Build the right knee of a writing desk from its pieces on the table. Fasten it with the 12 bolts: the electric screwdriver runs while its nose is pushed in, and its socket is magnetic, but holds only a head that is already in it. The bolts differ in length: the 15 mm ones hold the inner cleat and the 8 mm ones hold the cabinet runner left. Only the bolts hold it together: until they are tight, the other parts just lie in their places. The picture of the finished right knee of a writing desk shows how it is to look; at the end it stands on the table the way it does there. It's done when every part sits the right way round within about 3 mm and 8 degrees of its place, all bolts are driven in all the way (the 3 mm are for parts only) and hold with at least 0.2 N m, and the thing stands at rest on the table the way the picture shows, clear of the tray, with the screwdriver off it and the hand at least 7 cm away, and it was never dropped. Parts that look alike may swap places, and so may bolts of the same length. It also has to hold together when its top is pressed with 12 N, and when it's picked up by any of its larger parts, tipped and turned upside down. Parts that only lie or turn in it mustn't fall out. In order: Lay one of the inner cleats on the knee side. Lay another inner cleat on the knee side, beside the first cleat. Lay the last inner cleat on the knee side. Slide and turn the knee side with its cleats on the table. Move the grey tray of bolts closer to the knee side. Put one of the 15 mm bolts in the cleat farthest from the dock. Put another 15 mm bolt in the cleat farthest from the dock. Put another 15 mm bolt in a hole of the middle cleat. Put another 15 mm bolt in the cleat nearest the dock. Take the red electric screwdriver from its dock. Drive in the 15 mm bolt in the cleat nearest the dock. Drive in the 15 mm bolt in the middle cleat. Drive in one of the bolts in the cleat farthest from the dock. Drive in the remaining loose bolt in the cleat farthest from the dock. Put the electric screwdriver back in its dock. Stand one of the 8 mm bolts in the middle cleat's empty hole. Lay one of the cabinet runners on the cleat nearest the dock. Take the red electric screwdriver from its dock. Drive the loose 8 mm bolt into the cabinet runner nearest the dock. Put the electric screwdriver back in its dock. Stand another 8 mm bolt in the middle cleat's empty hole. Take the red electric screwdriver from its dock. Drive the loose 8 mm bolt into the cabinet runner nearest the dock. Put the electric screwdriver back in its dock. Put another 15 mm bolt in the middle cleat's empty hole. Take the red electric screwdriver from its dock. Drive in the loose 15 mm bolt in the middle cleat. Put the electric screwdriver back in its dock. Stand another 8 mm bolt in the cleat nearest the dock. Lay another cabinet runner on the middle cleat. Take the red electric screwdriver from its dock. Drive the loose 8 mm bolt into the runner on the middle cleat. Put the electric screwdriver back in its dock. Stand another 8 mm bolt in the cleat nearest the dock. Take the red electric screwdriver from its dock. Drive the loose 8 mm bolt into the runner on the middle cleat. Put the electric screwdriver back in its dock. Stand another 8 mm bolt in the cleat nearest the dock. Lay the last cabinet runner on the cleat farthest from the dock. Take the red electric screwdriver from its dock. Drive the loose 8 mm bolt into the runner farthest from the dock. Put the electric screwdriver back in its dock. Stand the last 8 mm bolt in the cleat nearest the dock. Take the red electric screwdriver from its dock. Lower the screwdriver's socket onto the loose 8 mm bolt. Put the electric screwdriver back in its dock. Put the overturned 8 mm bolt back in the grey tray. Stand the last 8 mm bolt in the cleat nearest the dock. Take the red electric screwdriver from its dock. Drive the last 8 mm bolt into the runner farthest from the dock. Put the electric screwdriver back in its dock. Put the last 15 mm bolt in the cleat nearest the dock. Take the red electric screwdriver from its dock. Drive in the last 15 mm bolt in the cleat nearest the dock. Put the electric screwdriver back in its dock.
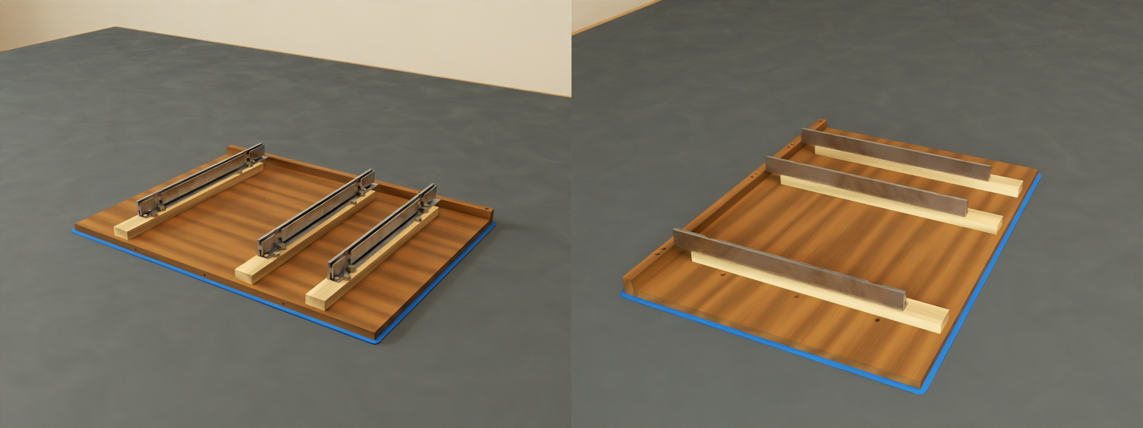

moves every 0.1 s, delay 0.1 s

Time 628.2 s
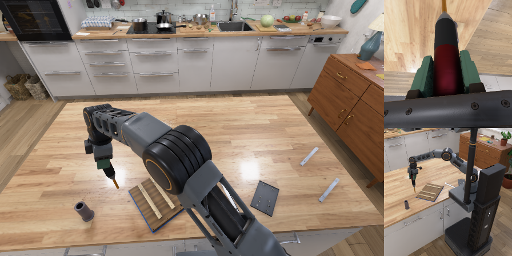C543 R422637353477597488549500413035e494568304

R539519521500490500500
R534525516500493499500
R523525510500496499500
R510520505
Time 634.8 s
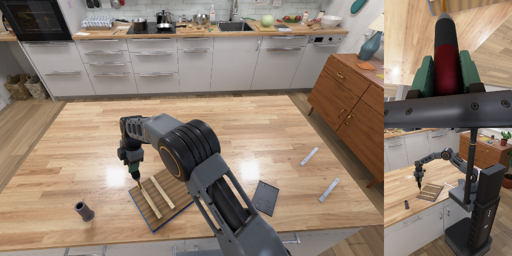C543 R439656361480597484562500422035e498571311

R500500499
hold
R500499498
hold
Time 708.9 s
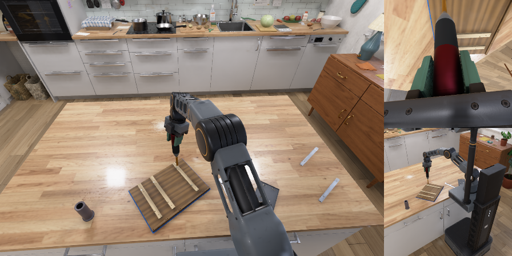C543 R480653393482597482572500431035e516578327

R501498500500508500500
R501499500500505500500
hold
hold
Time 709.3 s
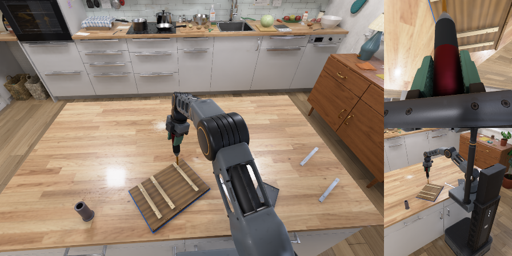C543 R480653394480597484562500422035e517576326

R500498500
hold
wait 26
R499499499
R497500497
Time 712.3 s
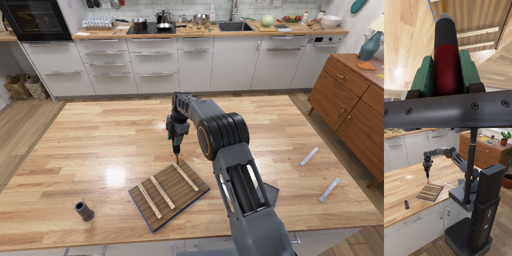C543 R480653394480597484562500422035e517576326

R496501495
R497502496
R498503498
R499503499
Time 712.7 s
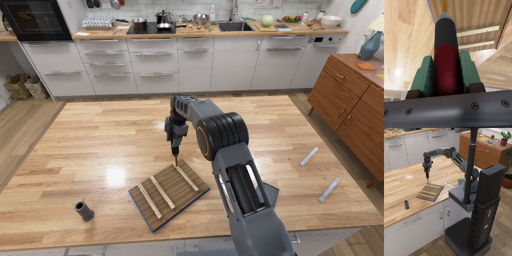C543 R479654392480597484562500422035e516576326

R500502499
hold
R501500500
hold
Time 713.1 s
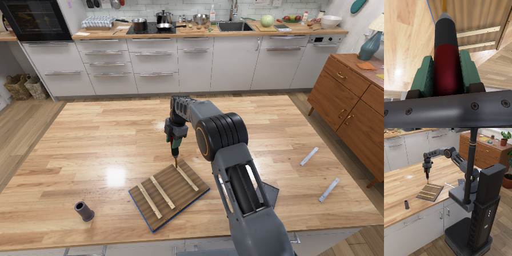C543 R479655392480597484562500422035e516576326

R500500500
R500499500
hold
hold
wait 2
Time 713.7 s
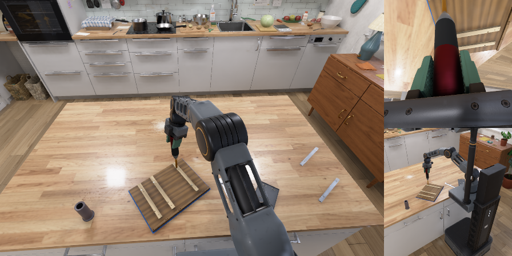C543 R479655392480597484562500422035e516576326

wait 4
R501500500
hold
hold
R500499499
hold
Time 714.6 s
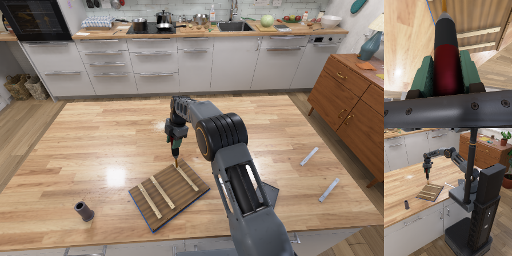C543 R479656392480597484562500422035e516577326

hold
R499499500
hold
R500500501
R500500501
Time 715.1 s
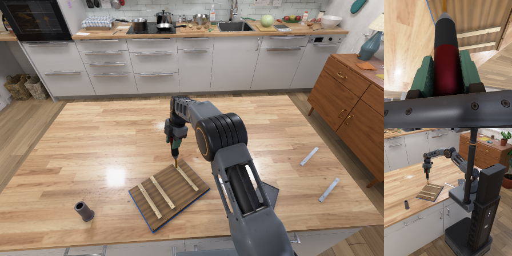C543 R478656392480597484562500422035e516577326

R500500501
hold
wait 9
R500501501
hold
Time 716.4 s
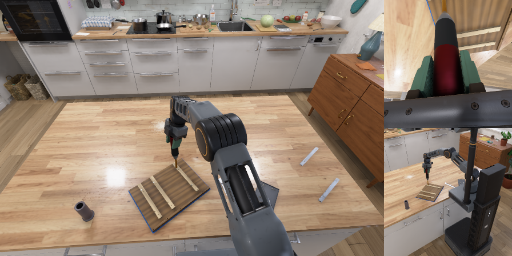C543 R478656392480597484562500422035e516577327

hold
R501501501
hold
R501501502
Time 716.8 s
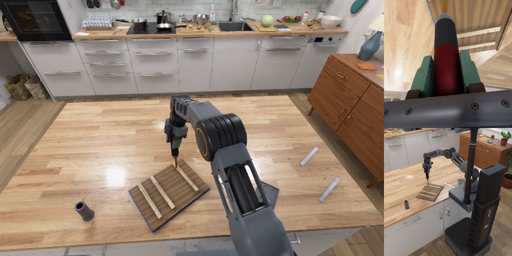C543 R478656393479596483562500422035e516577327

hold
R499500502
R499501501502500500500
R499501500
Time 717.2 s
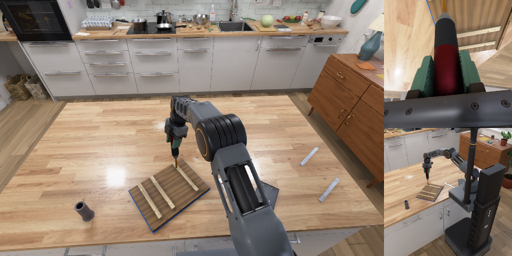C543 R478656393480596483562499422035e516578327

hold
R500501500
hold
R500501501
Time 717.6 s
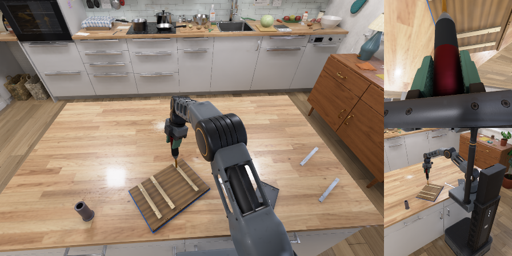C543 R478656393479596484562500422035e516577327

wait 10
R500499501
R500495501
R500492500501499500500
R501492499500495500500
